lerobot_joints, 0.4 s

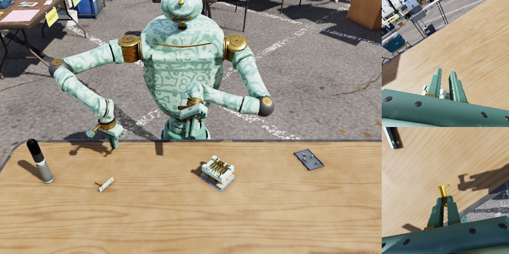R joints 92 67 -98 120 -126 93 55, 408 -304 828, -6 3 -100, -49 -87 1, 9. L joints 72 24 -88 133 40 -125 -93, 484 31 948, 90 -15 -40, -38 -71 -59, 17. Torso joints 257. Base. Camera 1357 20 1695, -78 1 -63, 1 100 0
{"right_j1.pos": 91.8, "right_j2.pos": 67.4, "right_j3.pos": -98.4, "right_j4.pos": 119.7, "right_j5.pos": -125.8, "right_j6.pos": 93.0, "right_j7.pos": 55.0, "right_grip.pos": 9, "left_j1.pos": 72.0, "left_j2.pos": 24.0, "left_j3.pos": -87.7, "left_j4.pos": 133.3, "left_j5.pos": 39.7, "left_j6.pos": -125.4, "left_j7.pos": -93.4, "left_grip.pos": 15, "t1.pos": 256.7, "forward.pos": 0.0, "left.pos": 0.0, "turn_left.pos": 0.0}

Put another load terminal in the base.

{"right_j1.pos": 96.0, "right_j2.pos": 58.6, "right_j3.pos": -99.3, "right_j4.pos": 111.6, "right_j5.pos": -117.3, "right_j6.pos": 94.9, "right_j7.pos": 16.1, "right_grip.pos": 0, "left_j1.pos": 82.6, "left_j2.pos": 23.0, "left_j3.pos": -95.1, "left_j4.pos": 133.2, "left_j5.pos": 41.9, "left_j6.pos": -113.6, "left_j7.pos": -111.3, "left_grip.pos": 14, "t1.pos": 257.7, "forward.pos": 0.0, "left.pos": 0.0, "turn_left.pos": 0.0}
